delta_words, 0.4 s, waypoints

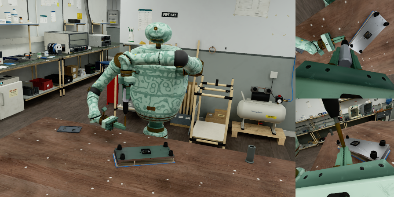R -109 631 1486, 89 9 -45, -45 0 -89, 2. L -101 439 1481, 1 100 0, 55 0 -83, 29. Base. Camera 1515, 2 29 96, 100 -5 0

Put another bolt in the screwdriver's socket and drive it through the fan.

R up 1 tipaway 0 open 15 L down 2 tipaway 0 close 10 B500500500
